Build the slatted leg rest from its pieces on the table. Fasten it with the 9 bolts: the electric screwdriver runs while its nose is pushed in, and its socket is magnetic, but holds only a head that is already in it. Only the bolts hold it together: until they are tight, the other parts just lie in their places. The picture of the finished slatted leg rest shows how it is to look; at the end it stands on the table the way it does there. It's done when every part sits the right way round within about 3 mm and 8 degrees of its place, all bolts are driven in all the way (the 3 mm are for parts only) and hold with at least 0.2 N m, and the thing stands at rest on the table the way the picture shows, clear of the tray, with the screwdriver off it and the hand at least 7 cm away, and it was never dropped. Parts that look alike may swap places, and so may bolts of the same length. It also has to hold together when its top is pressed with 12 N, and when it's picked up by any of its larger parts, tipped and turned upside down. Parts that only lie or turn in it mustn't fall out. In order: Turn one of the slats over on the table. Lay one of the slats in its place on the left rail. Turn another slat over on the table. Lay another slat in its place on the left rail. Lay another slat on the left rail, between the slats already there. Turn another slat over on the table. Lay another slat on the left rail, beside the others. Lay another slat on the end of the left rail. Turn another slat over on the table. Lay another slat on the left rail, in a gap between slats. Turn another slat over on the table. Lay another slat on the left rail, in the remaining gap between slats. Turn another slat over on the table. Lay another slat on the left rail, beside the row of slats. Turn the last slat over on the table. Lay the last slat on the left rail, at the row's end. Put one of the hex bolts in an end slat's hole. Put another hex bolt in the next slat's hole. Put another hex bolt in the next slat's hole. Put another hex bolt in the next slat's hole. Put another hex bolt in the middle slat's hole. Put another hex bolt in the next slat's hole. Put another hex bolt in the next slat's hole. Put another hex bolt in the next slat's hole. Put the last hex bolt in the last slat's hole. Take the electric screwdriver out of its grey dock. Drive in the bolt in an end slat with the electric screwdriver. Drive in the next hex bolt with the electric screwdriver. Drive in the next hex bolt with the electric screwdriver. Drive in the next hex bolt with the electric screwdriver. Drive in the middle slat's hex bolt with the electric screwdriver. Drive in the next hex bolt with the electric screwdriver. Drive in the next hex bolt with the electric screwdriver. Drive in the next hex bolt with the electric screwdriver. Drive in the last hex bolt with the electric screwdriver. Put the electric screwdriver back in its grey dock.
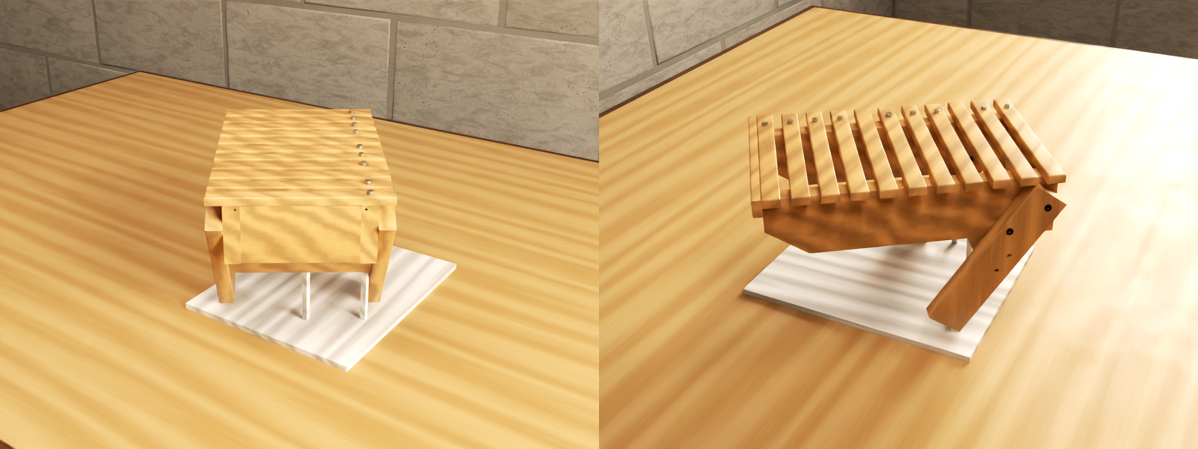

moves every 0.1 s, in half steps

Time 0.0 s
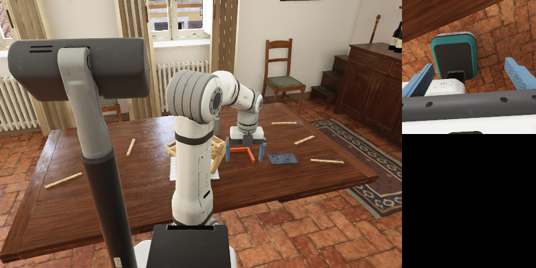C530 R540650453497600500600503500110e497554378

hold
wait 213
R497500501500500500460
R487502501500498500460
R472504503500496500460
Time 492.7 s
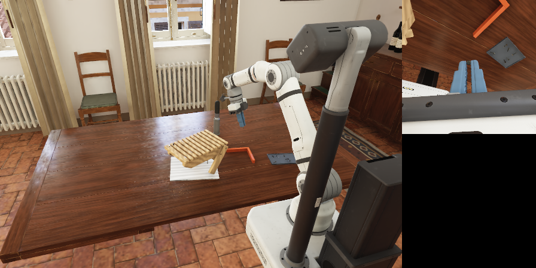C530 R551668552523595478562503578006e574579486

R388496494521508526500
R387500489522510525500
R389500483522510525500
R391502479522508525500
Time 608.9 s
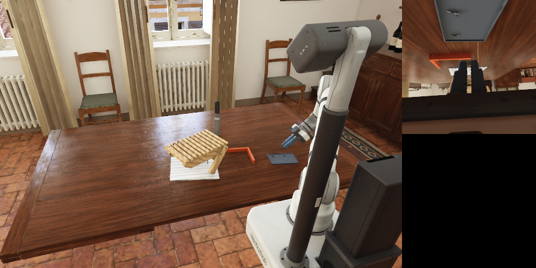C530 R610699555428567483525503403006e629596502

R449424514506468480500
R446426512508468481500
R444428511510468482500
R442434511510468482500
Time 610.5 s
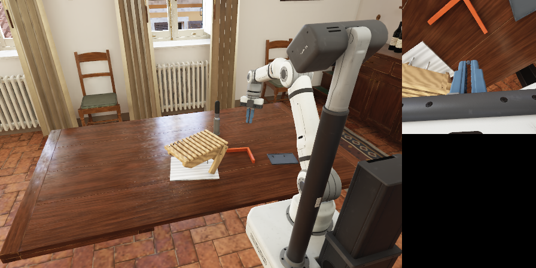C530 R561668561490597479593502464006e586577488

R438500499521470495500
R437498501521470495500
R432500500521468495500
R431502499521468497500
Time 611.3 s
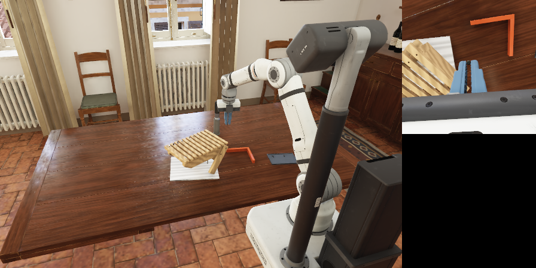C530 R533669560498600507599502510006e573574478

R436500488519468503500
R432500483521470505500
R431500480520470506500
R432502478519468508500
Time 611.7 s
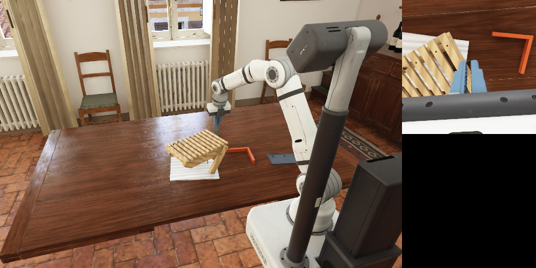C530 R519669556492598521595501532006e569571473

R434504480519468508500
R435504478520468509500
R434504477518470510500
R434502477517472511500
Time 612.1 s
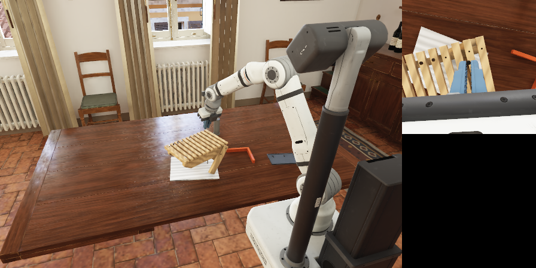C530 R505669552480593531584500554006e567570468

R445508482512476511500
R461524486509484508500
R478532493505490503500
R489528498
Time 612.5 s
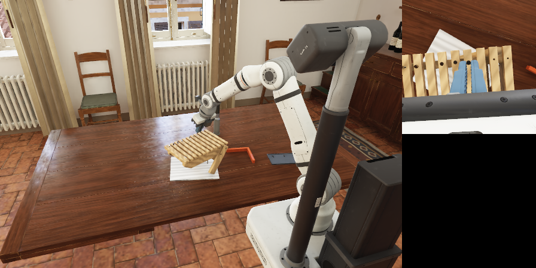C530 R496674549471589534577500564006e564571468

R499516502
R502506501
hold
hold
hold
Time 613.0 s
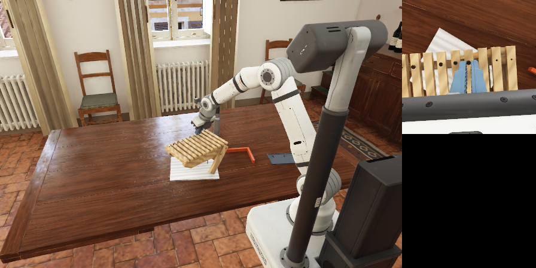C530 R495676549471589534576500565006e563572468

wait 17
R500502500
hold
hold
hold
R501502498
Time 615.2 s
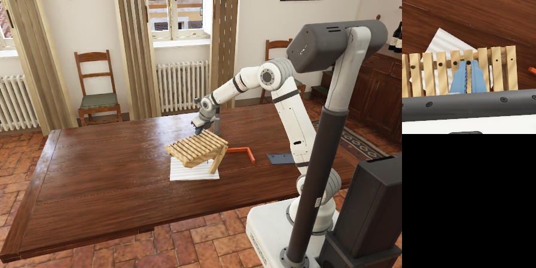C530 R495676549471589534576500564006e563572469

hold
R500502500
hold
R500502500
R500502500
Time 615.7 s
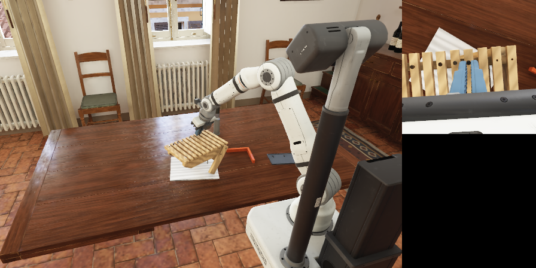C530 R495677549471589534576500564006e563572469

R500504500
hold
R500502500
R500502500
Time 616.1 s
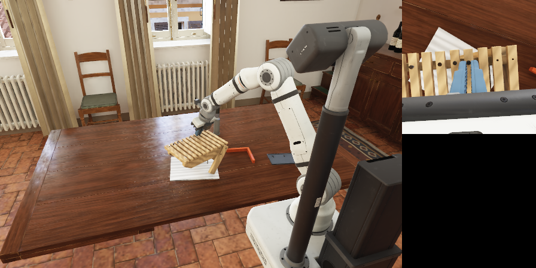C530 R495677549471589534576500564006e563572469

hold
R500502500
R500502500
R500504500
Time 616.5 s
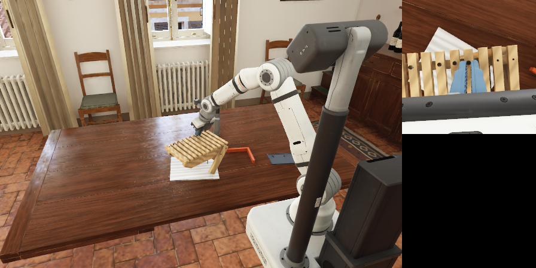C530 R495678549471589534576500564006e562572469

hold
hold
hold
hold
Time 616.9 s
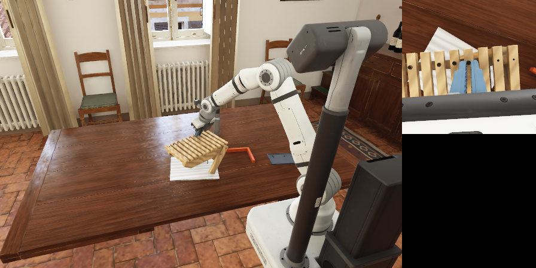C530 R495678549471589534576500564006e562573469

R500500500
hold
hold
hold
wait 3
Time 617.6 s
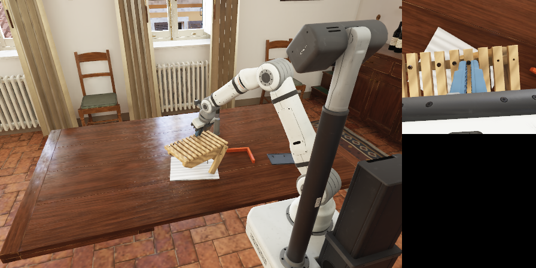C530 R495678549471589534576500565006e562573469

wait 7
R500502500
hold
R502502501
hold
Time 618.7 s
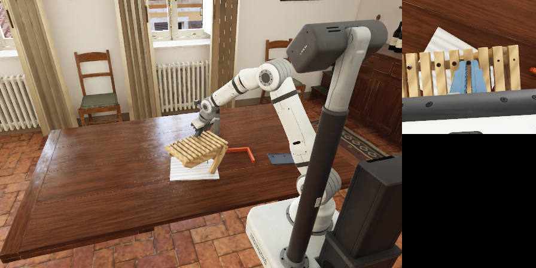C530 R495679549471589534576500565006e562573470

hold
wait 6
R501500498500500500515
R501500498500500500506
R500500500
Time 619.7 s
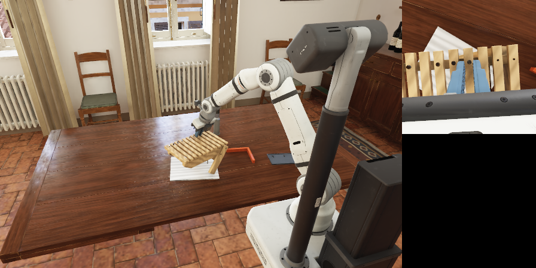C530 R495679549471589534576500564017e562573470

hold
hold
hold
hold
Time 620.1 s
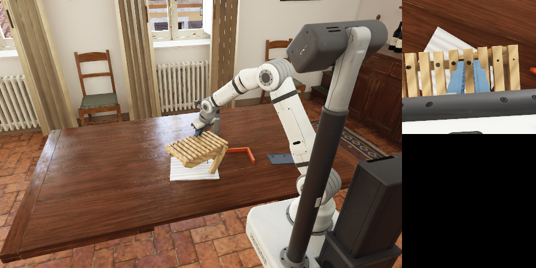C530 R495679549471589534576500564012e562573470

hold
hold
hold
hold
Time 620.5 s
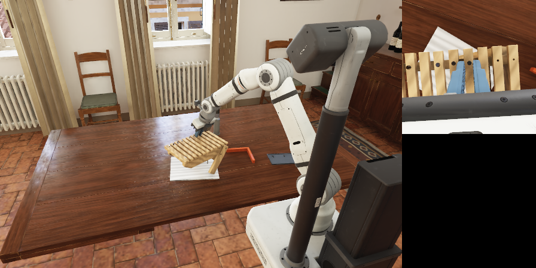C530 R495679549471589534576500564012e562573470

hold
hold
hold
hold
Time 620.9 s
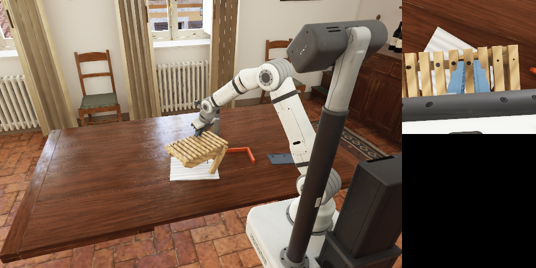C530 R495679549471589534576500564012e562573470

hold
hold
hold
hold
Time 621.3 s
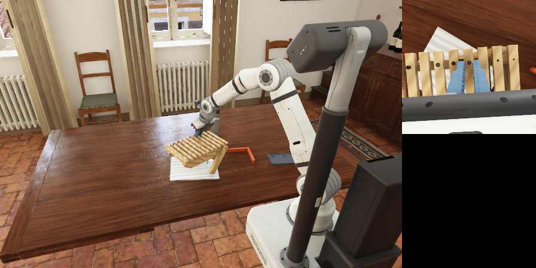C530 R495679549471589534576500564012e562573470

hold
hold
hold
hold
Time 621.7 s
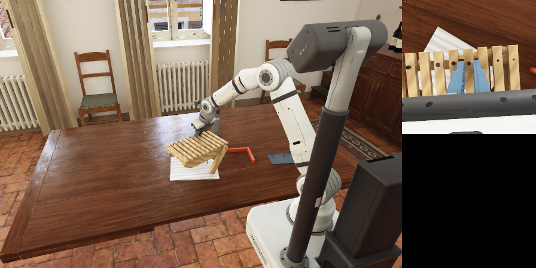C530 R495679549471589534576500564012e562573470

hold
hold
hold
hold
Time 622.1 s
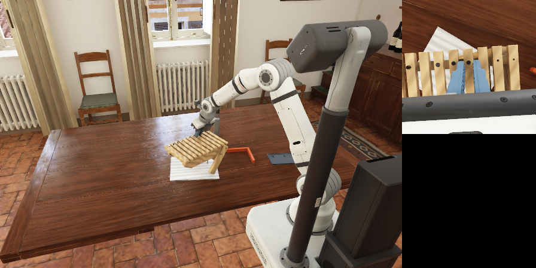C530 R495679549471589534576500564012e562573470

hold
hold
hold
hold
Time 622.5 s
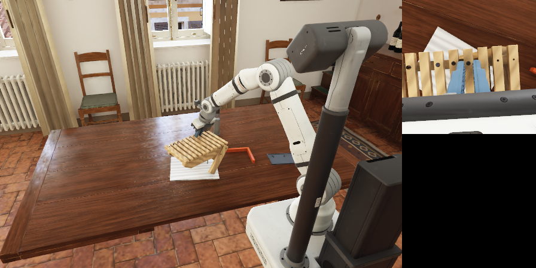C530 R495679549471589534576500564012e562573470

hold
hold
hold
hold
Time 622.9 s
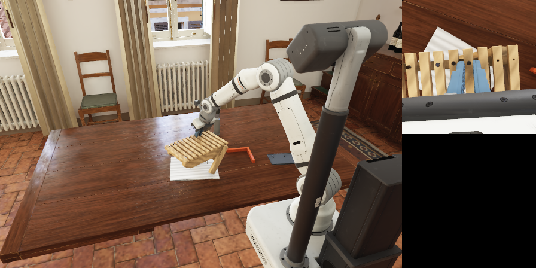C530 R495679549471589534576500564012e562573470

hold
hold
hold
hold
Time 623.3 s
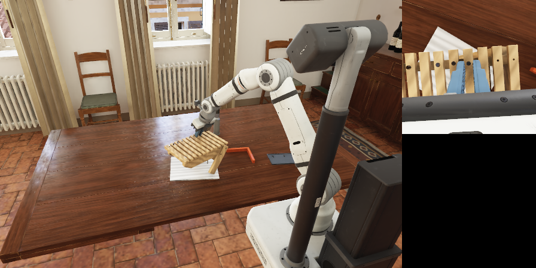C530 R495679549471589534576500564012e562573470

hold
hold
hold
hold
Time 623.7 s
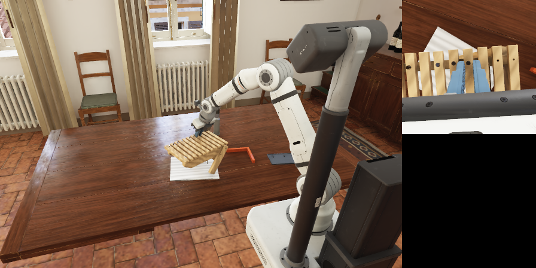C530 R495679549471589534576500564012e562573470

hold
hold
hold
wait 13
R500496500
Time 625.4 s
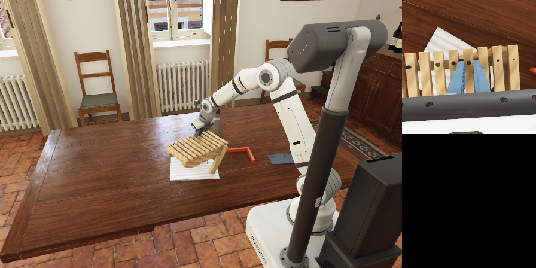C530 R495679549471589534576500564012e562573470

R501486498
R507476500498500499503
R527468511492504494500
R549468524485508490500
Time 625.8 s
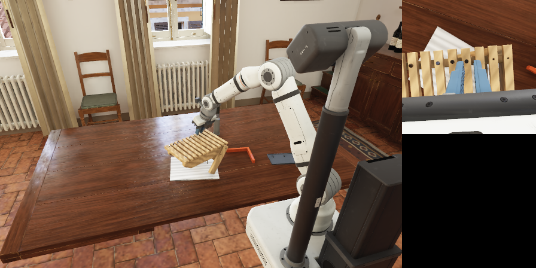C530 R498675550473591532577500564015e564571469

R576478530478512485495
R594488532473514482500
R600492531472514481500
R599494528470514480505
